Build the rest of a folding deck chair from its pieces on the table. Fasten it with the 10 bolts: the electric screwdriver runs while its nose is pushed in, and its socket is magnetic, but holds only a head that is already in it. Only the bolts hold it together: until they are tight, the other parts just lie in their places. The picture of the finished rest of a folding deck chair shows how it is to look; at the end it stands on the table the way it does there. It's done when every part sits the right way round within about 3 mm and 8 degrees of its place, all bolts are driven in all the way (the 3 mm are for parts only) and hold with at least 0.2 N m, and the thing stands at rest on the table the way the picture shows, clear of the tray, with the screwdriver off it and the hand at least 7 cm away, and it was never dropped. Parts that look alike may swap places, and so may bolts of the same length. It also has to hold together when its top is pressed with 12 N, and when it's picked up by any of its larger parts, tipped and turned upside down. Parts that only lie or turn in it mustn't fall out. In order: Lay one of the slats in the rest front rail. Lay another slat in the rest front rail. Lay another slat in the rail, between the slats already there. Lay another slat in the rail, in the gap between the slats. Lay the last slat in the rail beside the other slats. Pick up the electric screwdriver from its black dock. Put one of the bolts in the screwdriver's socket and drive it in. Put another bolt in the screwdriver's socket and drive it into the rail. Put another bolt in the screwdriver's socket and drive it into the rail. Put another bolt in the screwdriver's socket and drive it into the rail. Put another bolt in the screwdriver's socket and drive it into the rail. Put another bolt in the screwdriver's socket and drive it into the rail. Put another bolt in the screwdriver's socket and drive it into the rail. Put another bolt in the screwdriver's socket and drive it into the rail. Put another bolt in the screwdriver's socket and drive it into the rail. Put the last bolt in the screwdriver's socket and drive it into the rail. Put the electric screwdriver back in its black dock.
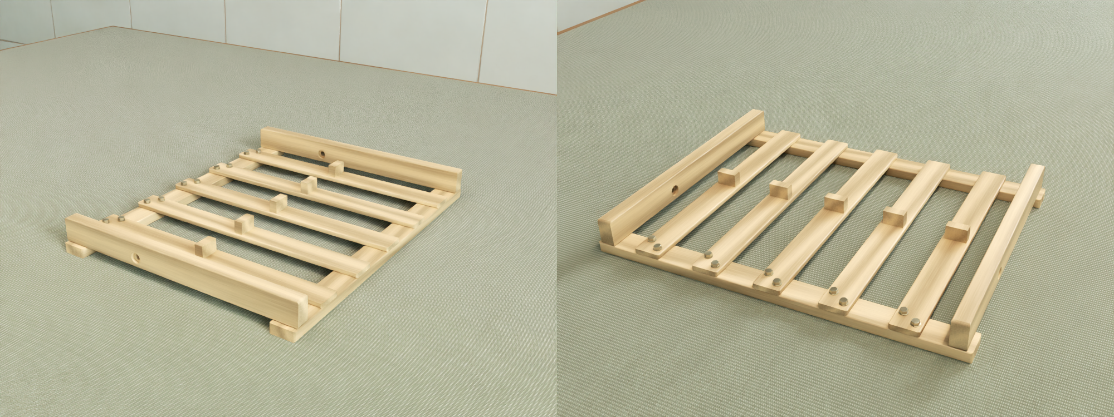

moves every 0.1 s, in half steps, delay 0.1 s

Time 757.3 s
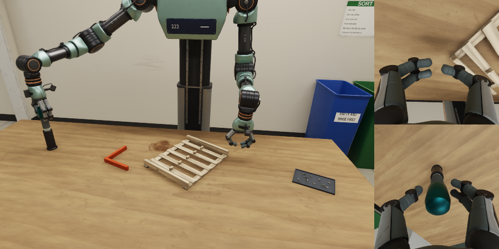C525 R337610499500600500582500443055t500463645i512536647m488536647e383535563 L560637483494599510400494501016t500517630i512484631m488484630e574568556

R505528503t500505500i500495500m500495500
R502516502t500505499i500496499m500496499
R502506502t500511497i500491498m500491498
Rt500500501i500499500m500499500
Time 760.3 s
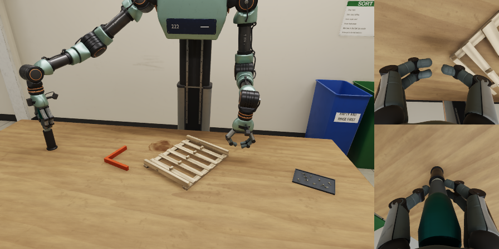C525 R338618500500600500582500443027t500478646i512522646m488522646e386538559 L560637483494599510400494501016t500517630i512484631m488484630e574568556

R502498502t500499500i500501500m500496500
Ri500501500m500496500
R502500502t500502499i500499500m500501500
Rt500510497i500493498m500495498
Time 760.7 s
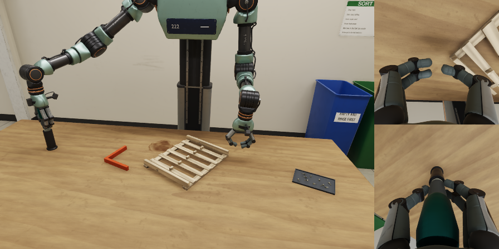C525 R338619499500600500582500443026t500477646i512522647m488520647e386538559 L560637483494599510400494501016t500517630i512484631m488484630e574568556

R502500502t500518493i500486496m500488496
R502500502t500523490i500481493m500482493
hold
hold
Rm500484494
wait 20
R502498502
R502488502
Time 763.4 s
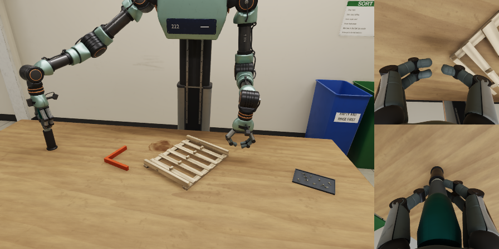C525 R338619499500600500582500443021t500480645i512520646m488518646e386538559 L560637483494599510400494501016t500517630i512484631m488484630e574568556

R502476502
R502452502
R502430502
R502412502
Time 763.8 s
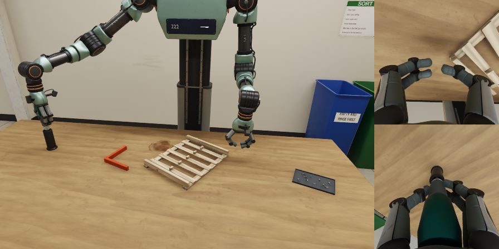C525 R338613499500600500582500443021t500480645i512520646m488518646e385537561 L560637482494599510400494501016t500517630i512484631m488484630e574568556

R503408504
R502412502
R506424501
R519440495499498496500
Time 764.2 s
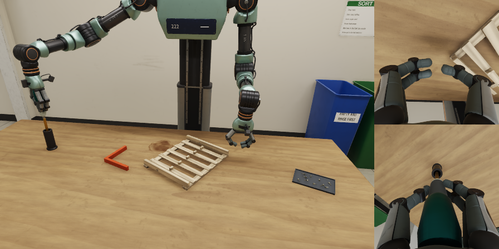C525 R338596499500600500582500443021t500480645i512520646m488518646e378527568 L560637483494599510400494501016t500517630i512484631m488484630e574568556

R535454490499496494500
R556468481498494490500i500482493
R573478474498492486500
R588486467497490484500
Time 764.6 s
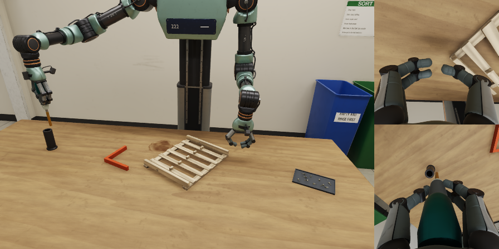C525 R346589496504600500584496446021t500480645i512520646m488518646e376522570 L560637483494599510400494501016t500517630i512484631m488484630e574568556

R596490466495488485500
R598492465495488485500
R597492464495488483500
R599492463495488483500
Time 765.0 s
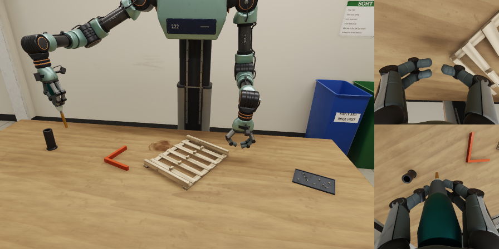C525 R365588489516599498587485453021t500480645i512520646m488518646e379528567 L560637482494599510400494501016t500517630i512484631m488484630e574568556

R600494465495488483500
R600496465495490483500
R600498465495490483500
R599496463495488483500t500521491
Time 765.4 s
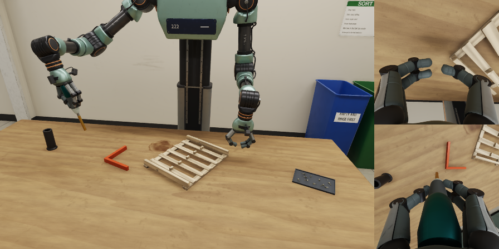C525 R386587481528596496588473461021t500480645i512520646m488518646e385537562 L560637483494599510400494501016t500517630i512484631m488484630e574568556

R596496466493488485500
R600496465493490483500
R598498465493490483500
R598498465493490485500
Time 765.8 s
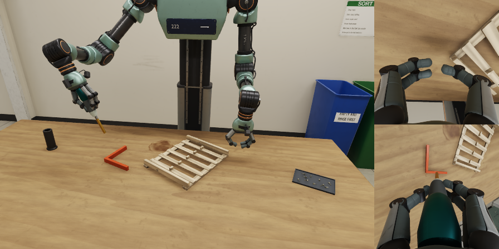C525 R403588474538592495587463468021t500480645i512520646m488518646e395547554 L560637482494599510400494501016t500517630i512484631m488484630e574568556

R598498465491490485500m500484494
R600498465491490483500
R600498465491490483500
R600500465491490485500
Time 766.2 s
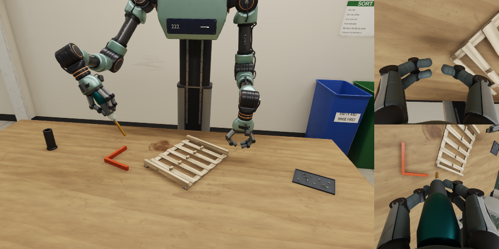C525 R426588465550586493584450478021t500480645i512520646m488518646e408554547 L560637483494599510400494501016t500517630i512484631m488484630e574568556

R600502465491490485500
R600500465491492485500
R600500465491492485500
R600500465491492483500
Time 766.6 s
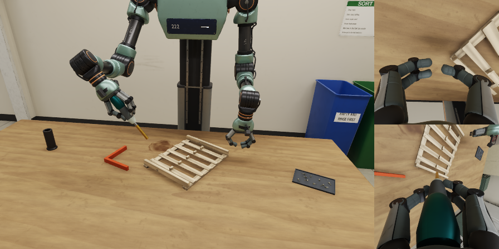C525 R446589458559580492579440486021t500480645i512519646m488518646e423559540 L560637482494599510400494501016t500517630i512484631m488484630e574568556

R596500466489492486500
R586502471492492487500
R571502476492494489500
R552498483494496491500
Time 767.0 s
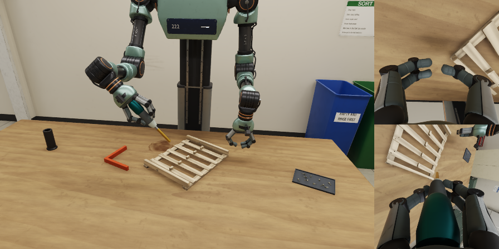C525 R466590451568573492573432494021t500480645i512519646m488518646e437560534 L560637482494599510400494501016t500517630i512484631m488484630e574568556

R531496491495498495500
R514496498
hold
hold
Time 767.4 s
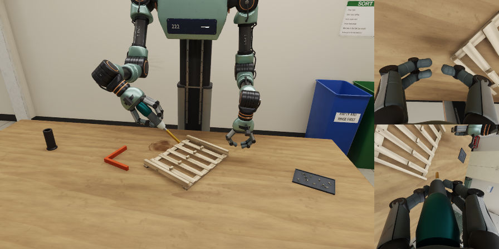C525 R472590448570571491571429497021t500480645i512519646m488518646e442559532 L560637483494599510400494501016t500517630i512484631m488484630e574568556

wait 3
B500504500
B500514500
B500527500
B499540500
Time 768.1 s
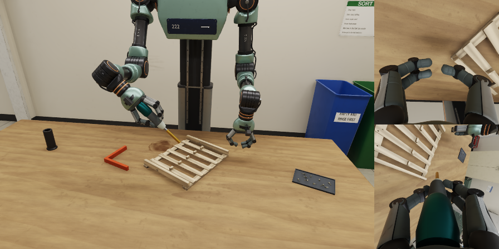C525 R472590448570570491570429497021t500480645i512519646m488518646e444559532 L561637482494599510400494501016t500517630i512484631m488484630e576568556

B499551501
B499560501
B499566501
B499568500
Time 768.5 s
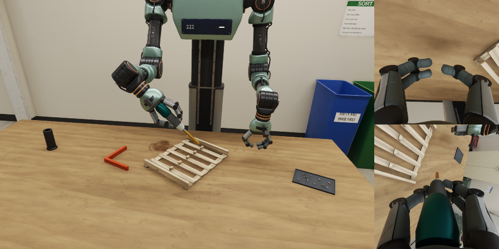C525 R489590446570570491571429497021t500480645i512519646m488518646e463559529 L578637480494599510400494501016t500517630i512484631m488484630e595568554

B499567500
B499563501
B499559501
B499551501
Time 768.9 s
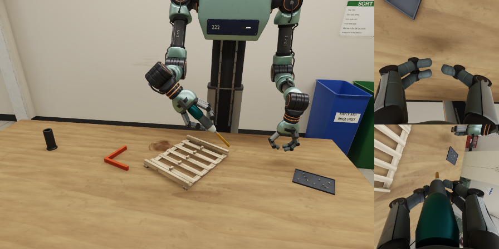C525 R521590442570571491571430498021t500480645i512519646m488518646e490559526 L609637477494599510400494501016t500517630i512484631m488484630e622568551

B499540500
B499527500
B500514500
R488498504
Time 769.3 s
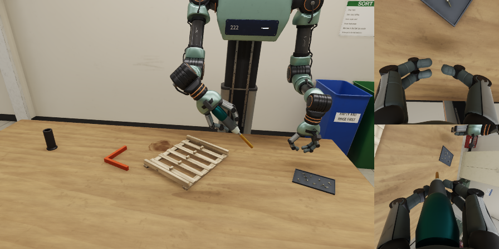C525 R539590440570571491571430498021t500480645i512519646m488518646e508559524 L628637475493599510400493501016t500517630i512484631m488484630e640568549

hold
hold
hold
hold
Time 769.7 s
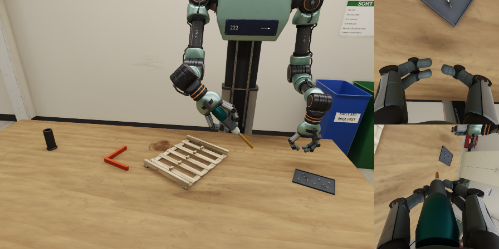C525 R538590440570571491571429498021t500480645i512519646m488518646e509559524 L627637475494599510400494501016t500517630i512484631m488484630e641568549

hold
Ri500482493
hold
hold
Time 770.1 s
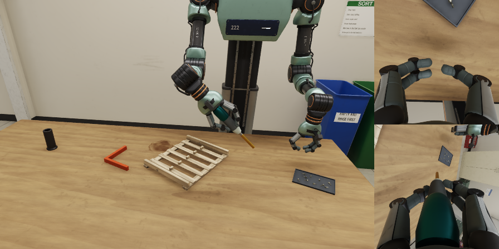C525 R539590440570571491571430498021t500480645i512519646m488518646e509559524 L628637475494599510400494501016t500517630i512484631m488484630e641568549

hold
hold
hold
hold
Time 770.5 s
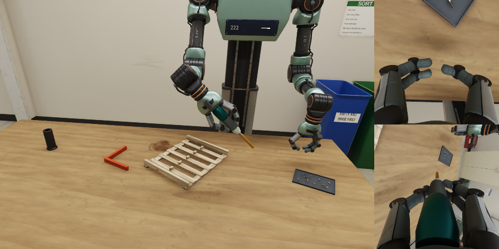C525 R539590440570571491571429498021t500480645i512519646m488518646e509559524 L628637475494599510400494501016t500517630i512484631m488484630e641568549

hold
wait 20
L500498500t500497500i500503500m500503500
L503500493500498500500t500496498i500503499m500502499
L503504481500494498500t500492496i500506497m500505497
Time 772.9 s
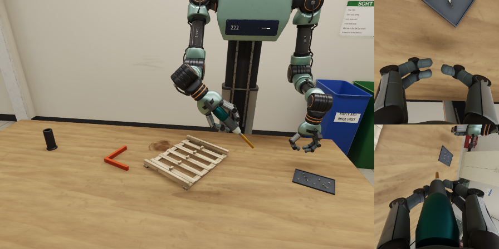C525 R539590440570571491571429498021t500480645i512519646m488518646e509559524 L628637475494599510400494501013t500516630i512485631m488485630e641568549

L506508463501488496500t500490494i500508496m500508496
L507510446501484496500t500492496
L513512429501480494500t500496499i500504499m500504499
L513512419503476491500t500507505i500495503m500496503
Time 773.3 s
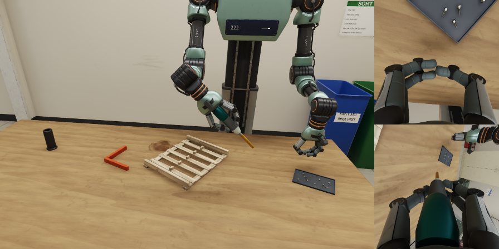C525 R539590440570571491571429498021t500480645i512519646m488518646e509559524 L629639466495599511400496492000t500506624i512493627m488492627e640568541

L513512417503476491500m500495504
L512514421501476494500
L511514433499480494500
L510512450499484494500
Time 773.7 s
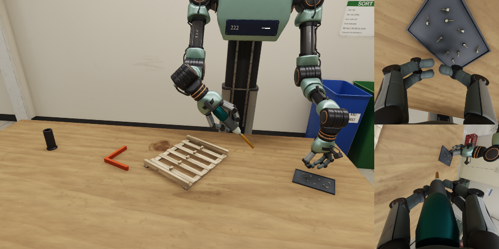C525 R539590440570571491571429498021t500480645i512519646m488518646e509559524 L632642449498599513403502475008t500513629i512488630m488488630e638565522

L507510470499490496500
Rt500521492 L503506483500494498500
hold
Rt500521491
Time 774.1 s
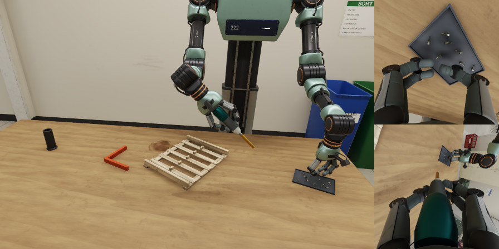C525 R539590440570571491571429498021t500480645i512519646m488517646e509559524 L633645443500599513405504469009t500513629i512487630m488488631e637561513

Rt500522490
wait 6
L500498502
hold
hold
hold
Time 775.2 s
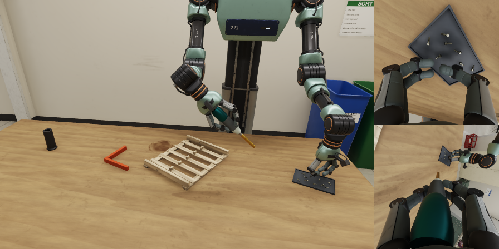C525 R539590440570571491571429498021t500479645i512518646m488517645e509559524 L633645443500599513405504469009t500513629i512487630m488488631e637561512

hold
hold
Rt500523490
hold
hold
hold
hold
hold
hold
hold
hold
hold
hold
hold
hold
hold
Ri500484494
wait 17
L500502502502500500500
L500508502506498499500
L500514500510496498500
L500518500512494498500
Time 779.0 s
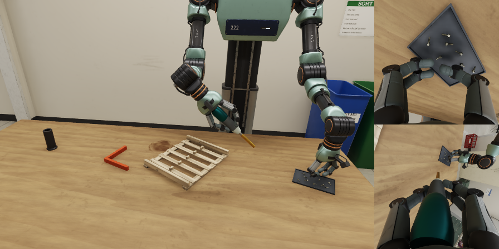C525 R539590440570571491571429498021t500479645i512519646m488517645e509559524 L633646443500599515405505468009t500513629i512487630m488488631e637561510

L500516500510494498500
L498510502
L499504504
hold
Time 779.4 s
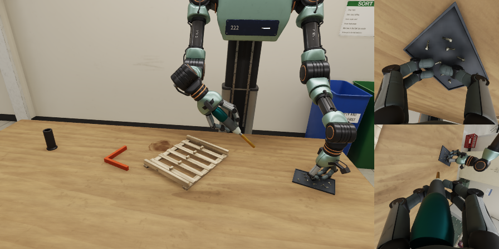C525 R539590440570571491571429498021t500479645i512519646m488517645e509559524 L633650443501598521407508465009t500513629i512487630m488488631e635557503

hold
hold
hold
hold
hold
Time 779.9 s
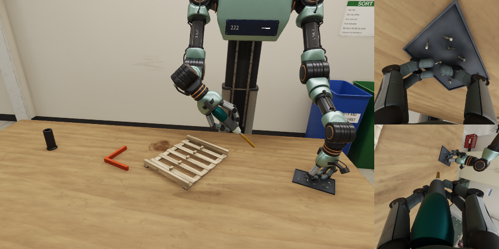C525 R539590440570571491571429498021t500479645i512519646m488517645e509559524 L633650443501598521407508465009t500513629i512487630m488488631e635557503

L500498502
L500500502
L500502502
L501504504
